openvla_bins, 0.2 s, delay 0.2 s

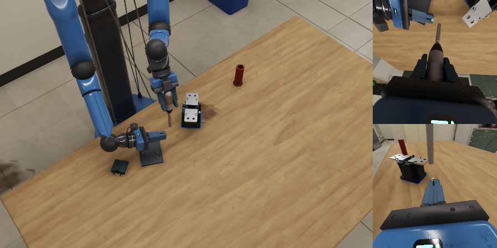R -99 49 1535, 93 -12 34, 33 64 -69, 3. L -65 -71 1391, 19 86 47, 91 -33 24, 39. Base. Camera 1359, -1 -58 -81

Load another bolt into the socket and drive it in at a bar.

136 121 129 137 132 130 0 128 128 128 128 128 128 3 128 128 128
